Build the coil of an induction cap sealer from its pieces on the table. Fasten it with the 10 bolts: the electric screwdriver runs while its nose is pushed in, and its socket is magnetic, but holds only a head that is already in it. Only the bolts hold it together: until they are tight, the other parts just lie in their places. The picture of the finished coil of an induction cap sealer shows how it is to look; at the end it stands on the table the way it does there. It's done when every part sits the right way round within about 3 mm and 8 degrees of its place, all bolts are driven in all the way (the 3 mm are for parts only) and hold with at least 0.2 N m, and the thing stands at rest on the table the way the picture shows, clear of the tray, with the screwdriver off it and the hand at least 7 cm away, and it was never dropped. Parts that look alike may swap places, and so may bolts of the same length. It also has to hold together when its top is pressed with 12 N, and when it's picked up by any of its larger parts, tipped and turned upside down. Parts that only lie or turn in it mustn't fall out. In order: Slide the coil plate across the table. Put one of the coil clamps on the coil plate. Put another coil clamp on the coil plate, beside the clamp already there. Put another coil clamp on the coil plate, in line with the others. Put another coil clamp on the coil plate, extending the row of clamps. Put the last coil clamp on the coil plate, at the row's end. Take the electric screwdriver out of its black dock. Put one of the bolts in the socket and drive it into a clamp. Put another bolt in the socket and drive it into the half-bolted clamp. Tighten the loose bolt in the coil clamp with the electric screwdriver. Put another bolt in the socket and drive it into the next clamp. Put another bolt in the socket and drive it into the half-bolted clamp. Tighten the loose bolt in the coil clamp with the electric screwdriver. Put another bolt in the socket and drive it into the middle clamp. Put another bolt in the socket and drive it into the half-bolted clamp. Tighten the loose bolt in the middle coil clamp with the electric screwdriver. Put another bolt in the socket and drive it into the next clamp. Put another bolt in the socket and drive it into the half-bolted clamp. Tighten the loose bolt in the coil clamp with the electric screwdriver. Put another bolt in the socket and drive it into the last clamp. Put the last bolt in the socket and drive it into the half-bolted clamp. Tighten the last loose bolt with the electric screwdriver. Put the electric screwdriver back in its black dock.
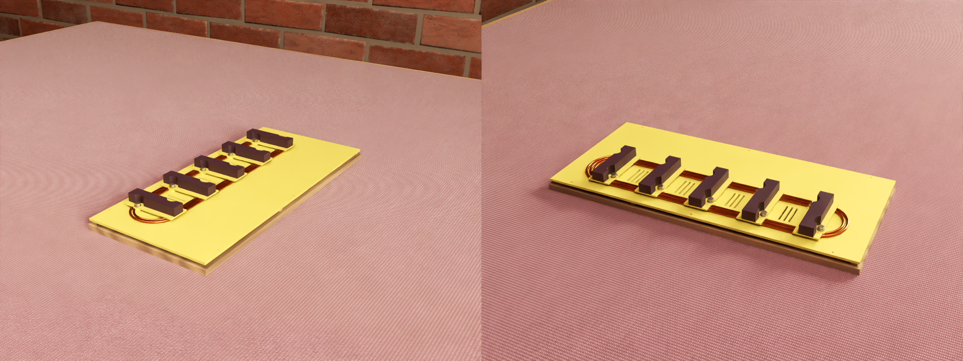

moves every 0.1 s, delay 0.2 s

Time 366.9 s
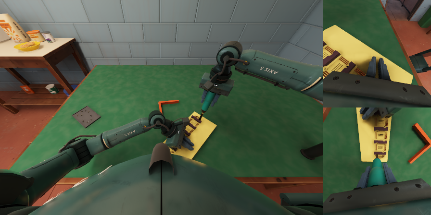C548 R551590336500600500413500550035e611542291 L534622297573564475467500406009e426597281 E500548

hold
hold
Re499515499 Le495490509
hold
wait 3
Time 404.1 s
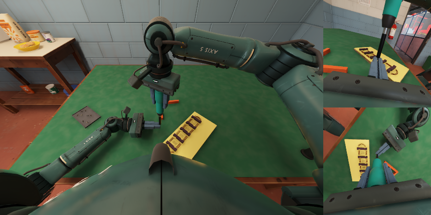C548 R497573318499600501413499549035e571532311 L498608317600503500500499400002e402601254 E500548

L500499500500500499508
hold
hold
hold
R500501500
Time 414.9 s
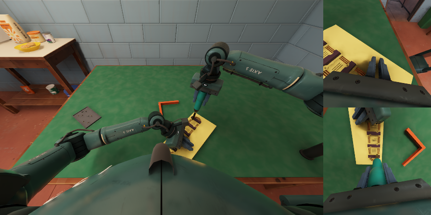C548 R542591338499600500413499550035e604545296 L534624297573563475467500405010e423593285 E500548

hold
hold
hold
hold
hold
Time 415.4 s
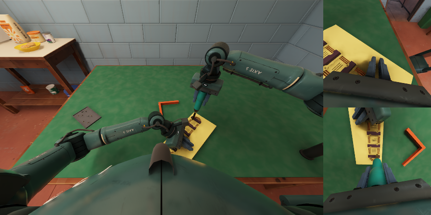C548 R542591338499600500413499550035e604545296 L534624297573563475467500405010e423593285 E500548

hold
hold
hold
hold
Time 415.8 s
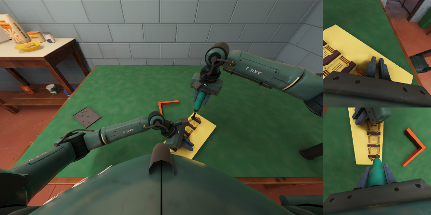C548 R542591338499600500413499550035e604545296 L534624297573563475467500405010e423593285 E500548

hold
hold
hold
hold
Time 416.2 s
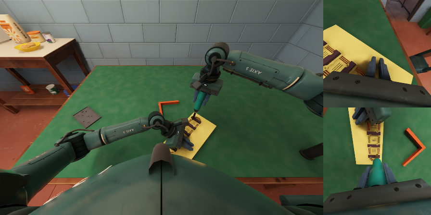C548 R542591338499600500413499550035e604545296 L534624297573563475467500405010e423593285 E500548

hold
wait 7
R500503500
R500505500
R500506500
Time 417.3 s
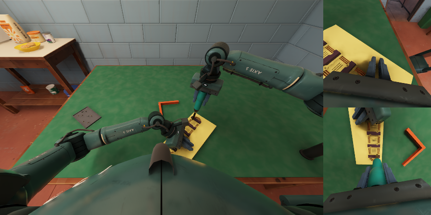C548 R542591338499600500413499550035e604545296 L534624297573563475467500405010e423593285 E500548

R500506500
hold
R500506500
hold
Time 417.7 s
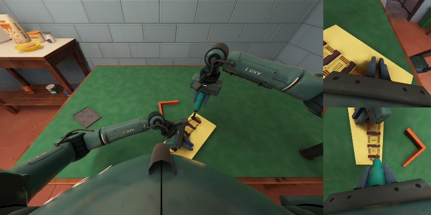C548 R542592338500600500413499550035e604545296 L534624297573563475467500405010e423593285 E500548

hold
R500506500
hold
hold
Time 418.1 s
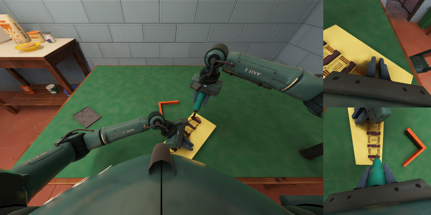C548 R542592338500600500413499550035e604545296 L534624297573563475467500405010e423593285 E500548

R500506500
hold
R500506500
hold
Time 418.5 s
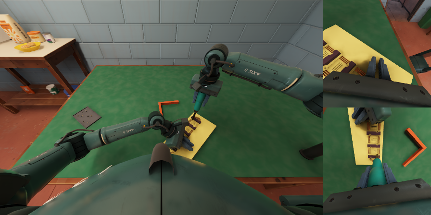C548 R542592338500600500413499550035e604545296 L534624297573563475467500405010e423593285 E500548

R500507500
hold
hold
hold
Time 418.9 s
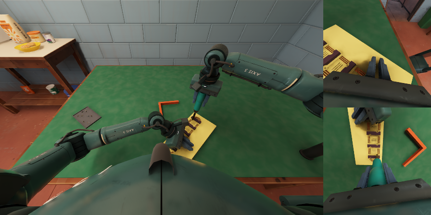C548 R542592338500600500413499550035e604545296 L534624297573563475467500405010e423593285 E500548

hold
hold
hold
hold
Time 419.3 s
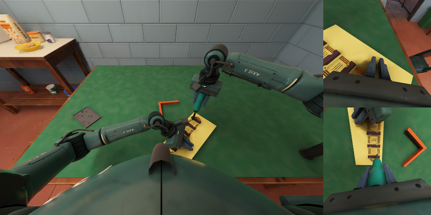C548 R542593338500600500413499550035e604545296 L534624297573563475467500405010e423593285 E500548

hold
R501506500
hold
hold
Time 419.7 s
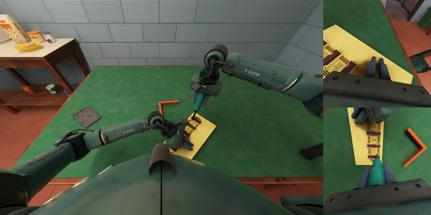C548 R542593338500600500413500550035e604545296 L534624297573563475467500405010e423593285 E500548

R500507501
hold
hold
hold
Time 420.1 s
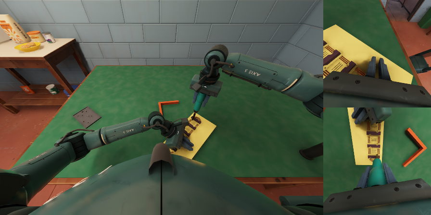C548 R542593338500600500413499549035e605545296 L534624297573563475467500405010e423593286 E500548

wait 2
Re498518499
R500504500
R500497500
R502492499500499500500
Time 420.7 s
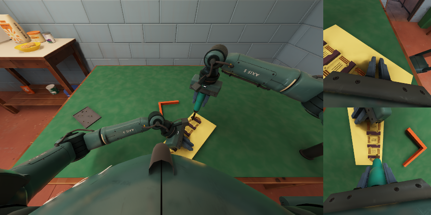C548 R542593338500600500413500550035e604548296 L534624298573563475467500405010e423593286 E500548

R506490498
R512488497
R519493495
R518499495
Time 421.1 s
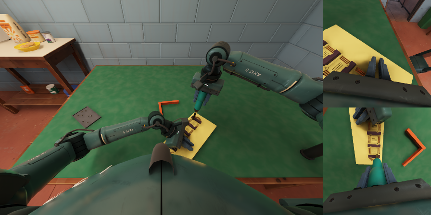C548 R543590338499600501413499549035e605548295 L534623297573563475467500405010e423593285 E500548

R514500496
R508500498
hold
hold
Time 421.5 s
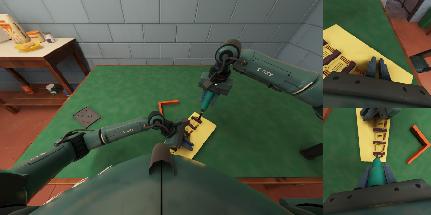C548 R550589336500600500413500549035e609547291 L534623297573563475467500405010e423593285 E500548

hold
hold
hold
hold
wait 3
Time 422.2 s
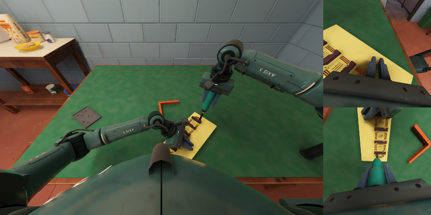C548 R551589336500600500413500549035e610547291 L534623297573563475467500405010e423593285 E500548

hold
hold
hold
hold
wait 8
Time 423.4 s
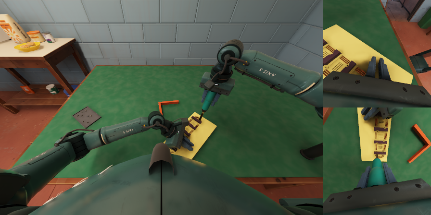C548 R551589336500600500413500549035e610547291 L534623297573563475467500405010e423593285 E500548

hold
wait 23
R501500500
R501502500
R501504500
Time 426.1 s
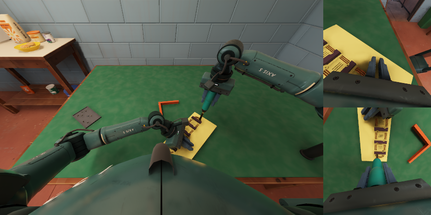C548 R551589336500600500413500549035e610547291 L534623297573563475467500405010e423593285 E500548

R500505500
R500507500
R500508500
R500508500
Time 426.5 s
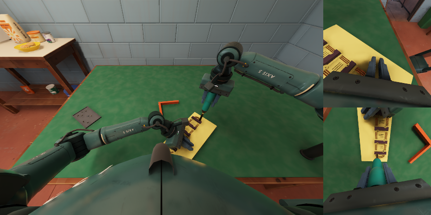C548 R551591336500600500413500549035e610548290 L534623297573563475467500405010e423593285 E500548

hold
R500506500
hold
hold
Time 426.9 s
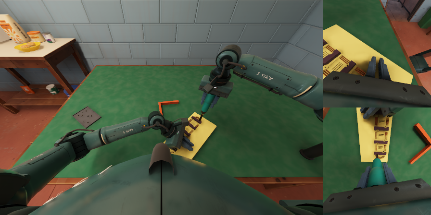C548 R551592336500600500413500549035e610549291 L534623298573563475467500405010e423593286 E500548

R501506500
hold
R500506500
R500506500
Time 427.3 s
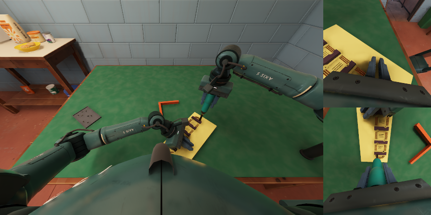C548 R551592336500600500413500549035e610549291 L534623297573563475467500405010e423593286 E500548

hold
hold
R501507500
hold
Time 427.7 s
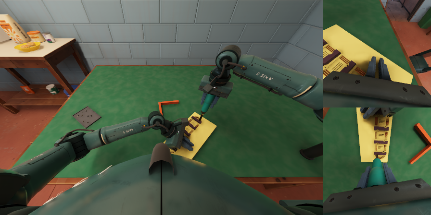C548 R551592336500600500413500549035e610549291 L534623297573563475467500405010e423593286 E500548

R500506500
hold
R500506500
hold
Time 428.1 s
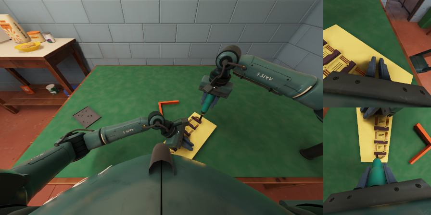C548 R551593336500600500412500548035e610549290 L534623298573563475467500405010e423593286 E500548

R501507500
hold
hold
R500506500
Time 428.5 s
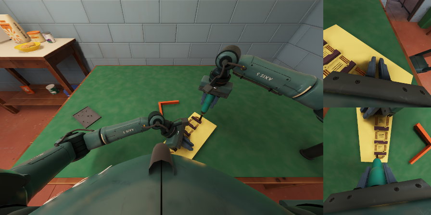C548 R551593336500600500413500549035e610549291 L534623297573563475467500405010e423593286 E500548

hold
hold
hold
hold
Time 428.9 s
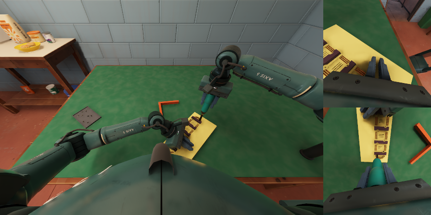C548 R551593336500600500413500549035e610549291 L534623297573563475467500405010e423593286 E500548

hold
Re498515499
hold
hold
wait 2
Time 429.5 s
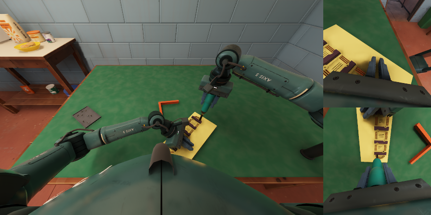C548 R551592336500600500413500549035e610551291 L534623297573563475467500405010e423593286 E500548

hold
R500498500
R500489500
R500480500
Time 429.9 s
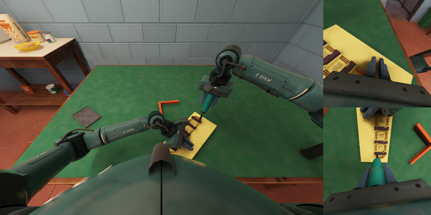C548 R551592336500600500413500549035e610551291 L534623297573563475467500405010e423593286 E500548

R500472500e500479503
R500476500e501477502
R500483500 L499501500
R500492500e501492501 L496495501
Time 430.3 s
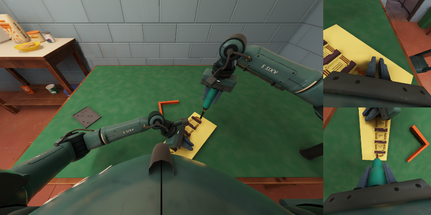C548 R551583336500600500413500549035e609547291 L534623297573563475467500405010e423593285 E500548

L491487503500500501503e492495504
Re500499500 L485479506500499501503
L480476508499498502496
L470484510494495505500
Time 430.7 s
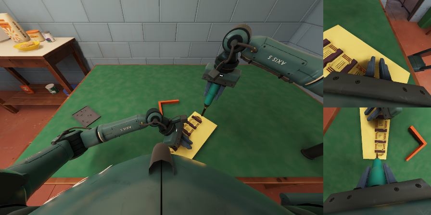C548 R551579336500600500413500549035e610541291 L531618298573564475468500405013e421591286 E500548

L462492514491491509500
L456499516489487512500
L454502517488485513500
L453503517488484513500
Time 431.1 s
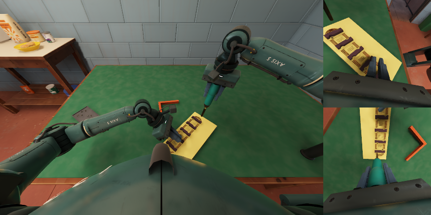C548 R551580336500600500413500549035e610542291 L517613303569568476478488403008e412586287 E500548

L454503517489484513500
L454503517489484513500
L453503517489483512500
L453503517491483512500
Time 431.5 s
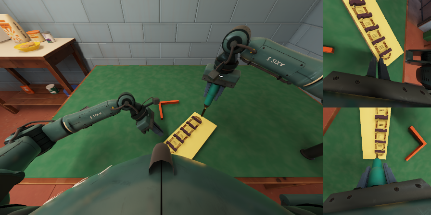C548 R551580336500600500413500549035e610542291 L497614310560577479506469405008e400579284 E500548

L452503517491482513500
L453503518491482512500
L453503518492481512500
L454502517493481512500
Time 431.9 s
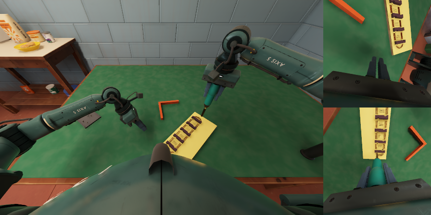C548 R551580336500600500413500549035e610542291 L476615318551584482537460416008e391573280 E500548

L454502518493481512500
L453502519493480511500
L454502517494480511500
L454502517495480511500
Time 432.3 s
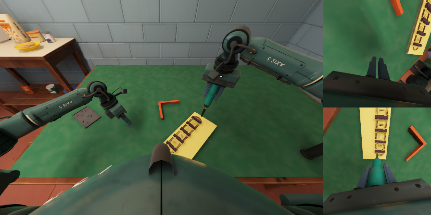C548 R551580336500600500413500549035e610542291 L456616326541590485566460436008e385567277 E500548

L453501517496480511500
L453501517497480510500
L452502517497479510500
L453502518497479510500
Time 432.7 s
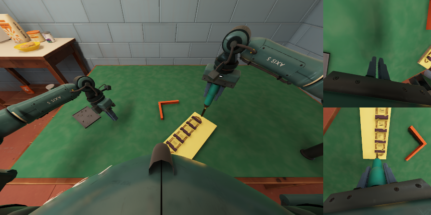C548 R551580336500600500413500549035e610542291 L435617333530595489587468463008e381563274 E500548

L454501518498479510500
L453501518499479510500
L452501518500478510500
L452502518500478509500
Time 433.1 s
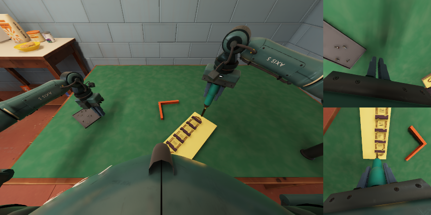C548 R551580336500600500413500549035e610542291 L415618340519598493598481494008e380560273 E500548

L453501518500479509500
L457501516501480509500
L463503514502482507500
L473507510502487505500
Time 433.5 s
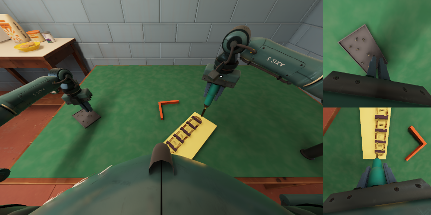C548 R551580336500600500413500549035e610542291 L394618348507600497596494526008e380558275 E500548

L484512506501493503500
L493514502501497502500
L498512501
L499507500
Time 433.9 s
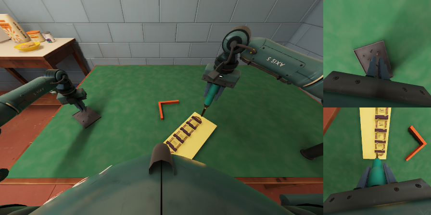C548 R551580336500600500413500549035e610542291 L384622352501600499591499542008e382559277 E500548

L500503500
hold
hold
hold
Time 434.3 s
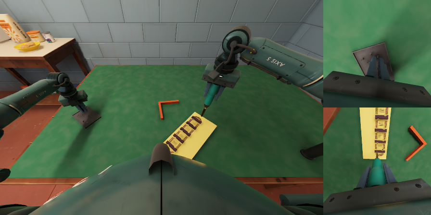C548 R551580336500600500413500549035e610542291 L383624352501600500591499542008e382560277 E500548

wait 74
L500500500500499500500
L500501500500498500500
L501503500500497500500
L501504500
L500504499500499500500
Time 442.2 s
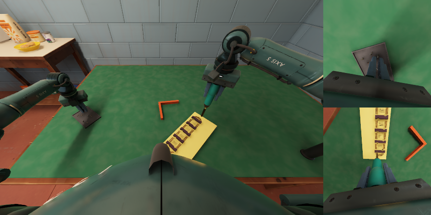C548 R551580336500600500413500549035e610542291 L384625352501600500590499544008e382560277 E500548

L500504499
L500504500
L500503500500500500497
hold
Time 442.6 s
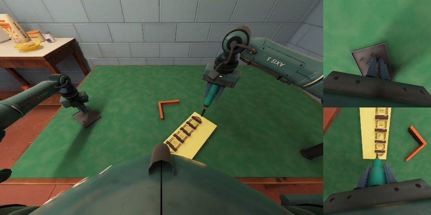C548 R551580336500600500413500549035e610542291 L384627352501600500589499545008e382561277 E500548

hold
hold
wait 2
L500501500500500500496
hold
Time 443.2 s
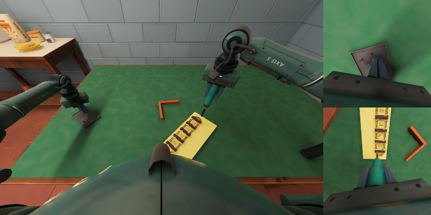C548 R551580336500600500413500549035e610542291 L384627352501600500589499545002e382561277 E500548

hold
L500501500500500500509
hold
L500501500500500500509
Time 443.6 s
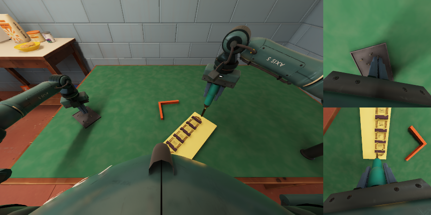C548 R551580336500600500413500549035e610543291 L384627352501600500589500545002e382561277 E500548

hold
L500501500500500500509
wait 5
R498498499 L500498500
R491496497 L500490500
R482494495e493491507 L502483499500501499500
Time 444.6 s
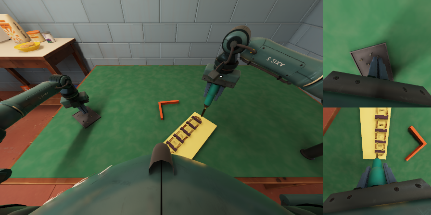C548 R551580336500600500413500549035e610542291 L384627352500600500589500545002e382561277 E500548

R473492491e488486511 L510481496500506496500
R465490489 L520484493500512492500
R460489488e478485517 L534490489502519486500
R459489487e476482517 L544495485503524482500e491507486
